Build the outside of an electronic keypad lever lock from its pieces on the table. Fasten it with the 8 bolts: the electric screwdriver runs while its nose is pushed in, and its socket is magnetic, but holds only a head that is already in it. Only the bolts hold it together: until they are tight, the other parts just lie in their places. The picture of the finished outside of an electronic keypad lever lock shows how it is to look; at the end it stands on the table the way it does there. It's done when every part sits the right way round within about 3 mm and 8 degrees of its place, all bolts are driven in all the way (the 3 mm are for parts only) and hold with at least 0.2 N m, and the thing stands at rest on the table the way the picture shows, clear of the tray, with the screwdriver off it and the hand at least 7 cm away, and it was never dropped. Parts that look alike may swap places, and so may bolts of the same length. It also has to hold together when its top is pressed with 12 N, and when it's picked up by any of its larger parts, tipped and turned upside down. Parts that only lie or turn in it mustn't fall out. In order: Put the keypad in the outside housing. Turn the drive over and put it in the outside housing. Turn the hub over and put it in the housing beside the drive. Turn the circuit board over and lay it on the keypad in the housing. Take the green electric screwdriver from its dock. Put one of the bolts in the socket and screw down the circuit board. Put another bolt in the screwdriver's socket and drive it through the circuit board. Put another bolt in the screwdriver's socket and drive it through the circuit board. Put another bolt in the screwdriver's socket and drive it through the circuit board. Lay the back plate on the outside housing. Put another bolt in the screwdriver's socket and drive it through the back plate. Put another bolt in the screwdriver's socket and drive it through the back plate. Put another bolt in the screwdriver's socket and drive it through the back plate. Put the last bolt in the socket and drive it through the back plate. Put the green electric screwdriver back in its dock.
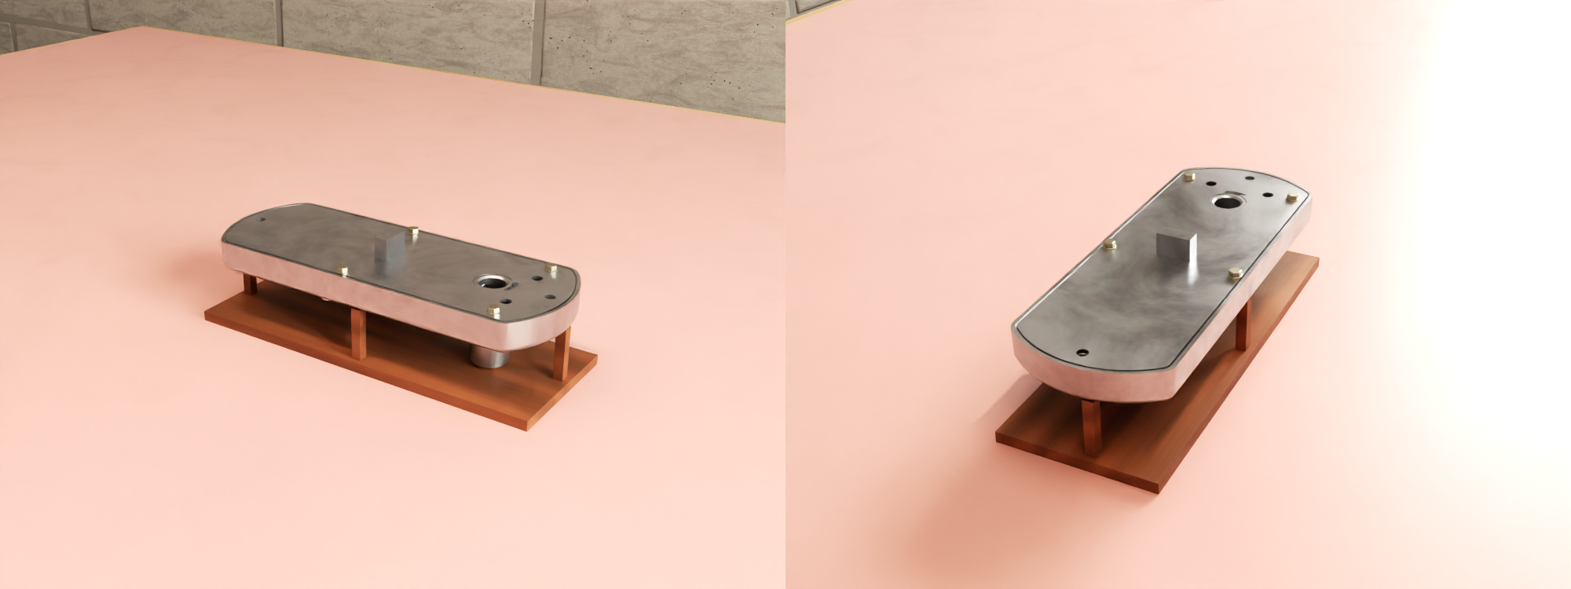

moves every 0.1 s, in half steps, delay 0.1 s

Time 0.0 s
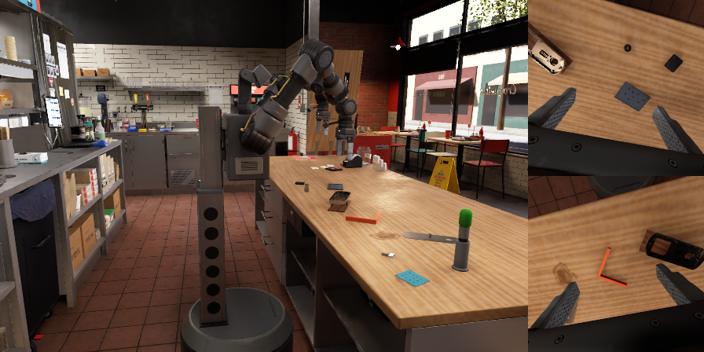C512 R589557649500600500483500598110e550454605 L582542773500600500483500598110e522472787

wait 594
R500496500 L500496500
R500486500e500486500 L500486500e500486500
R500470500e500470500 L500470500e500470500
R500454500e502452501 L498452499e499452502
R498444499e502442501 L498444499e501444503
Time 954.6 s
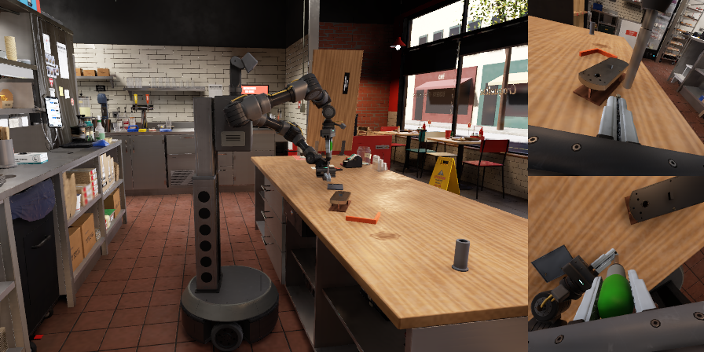C512 R589565750503600499460500408035e555479700 L591604749502523403400500498001e544544845

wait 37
R503502499
R507510499501500503500
R510516499499500502500
R509516500497500501500
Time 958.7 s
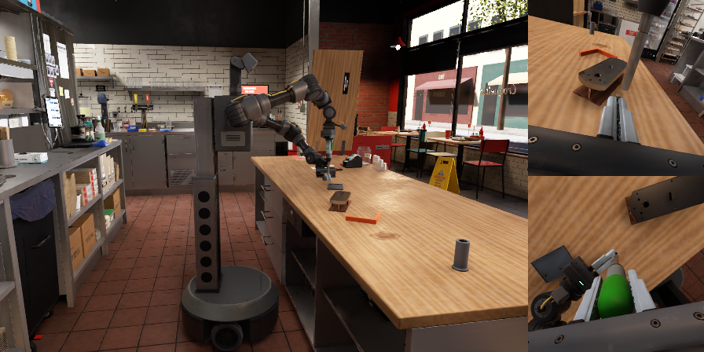C512 R590566749502600499460500408035e555480700 L591604749502523403400500498001e544544845

R504510502 L500498500
R497506501499500497500
R495504497500500496500
R496504495
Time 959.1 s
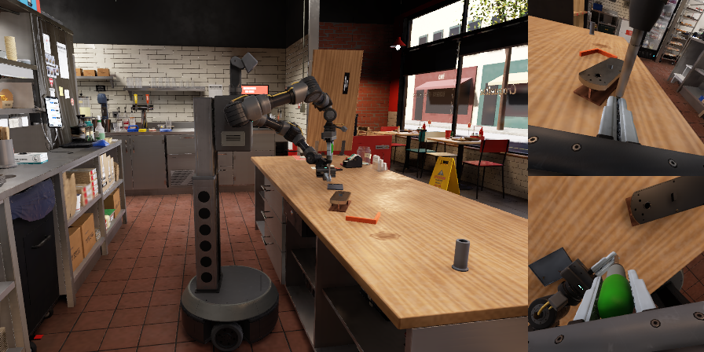C512 R591569750504600497460499408035e555482702 L591603749502523403400500498001e544544845

R499502497503496499500
R501502498502490501500
R501502498501482503500
R500500500501472503500
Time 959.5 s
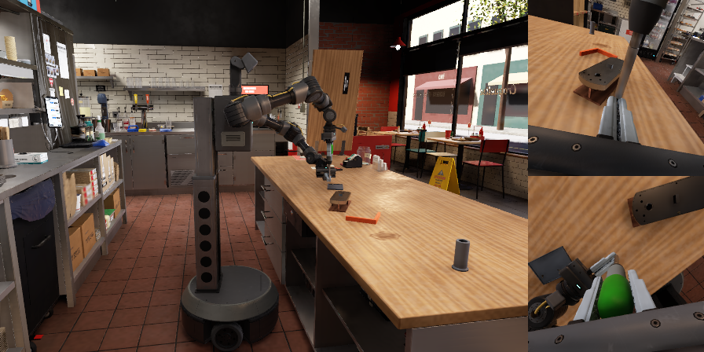C512 R591569749504600499465500406035e556482700 L591604749502523403400500498001e544544845

R500500500500466500500e495488502
R498500499500464500500 Le505494496
R498498499500464500500
R500498500500464500500
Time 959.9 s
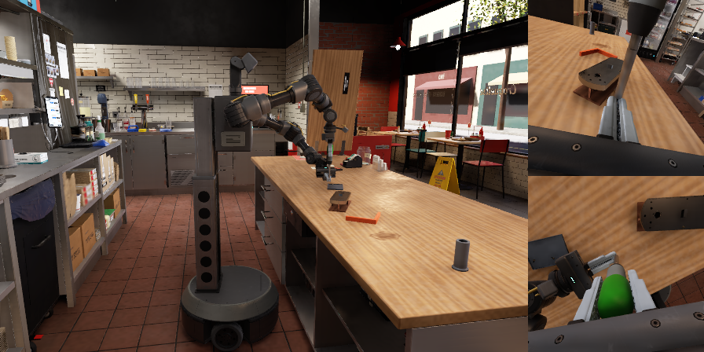C512 R591570749503600500487500401035e555480700 L591604749502523403400500498001e545544844

R500498500500464500500
R500498500500464500500
R498498499500464500500
R498498499500466500500
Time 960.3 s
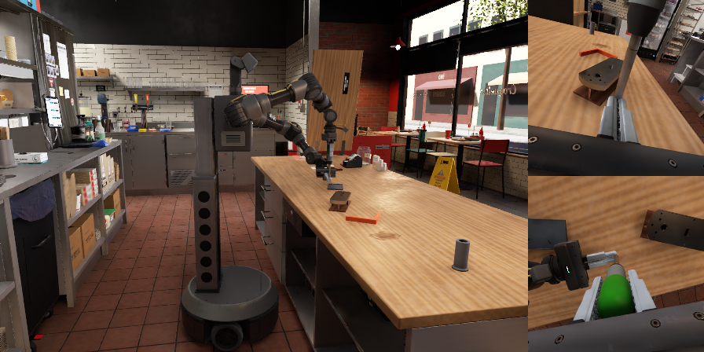C512 R591570749503600501512500401035e554479700 L591603749502523403400500498001e545543844

R498498499500466500500
R500498500500464500500
R500498500500464500500
R500498500500464500500
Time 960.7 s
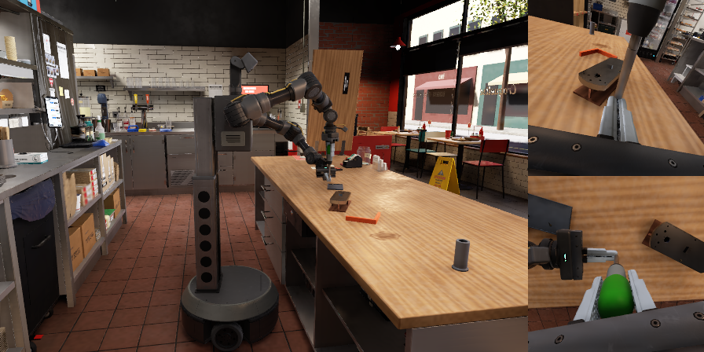C512 R591570749503600502535500407035e554477699 L591603749502523403400500498001e545543844

R500498500500464500500e500500500
R498498499500464500500
R498500499500466500500
R500498500500464500500e500500500
